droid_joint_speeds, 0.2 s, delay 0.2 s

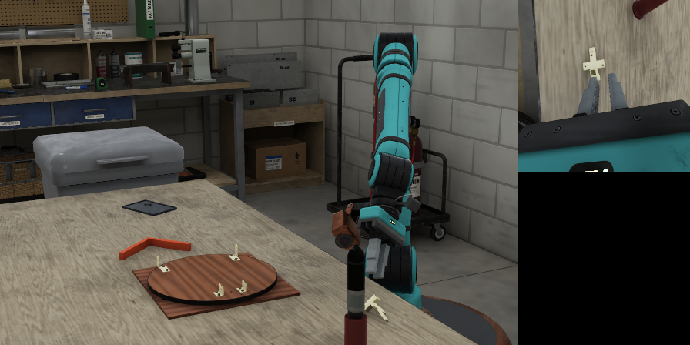R joints -55 -12 130 -18 23 139, 404 458 83, 46 47 -75, 78 19 60, 17. Camera 1220 1724 644, -39 -89 -23, -91 41 -2

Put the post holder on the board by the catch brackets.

[0.00, 0.03, 0.03, -0.10, -0.06, 0.11, 0.85]
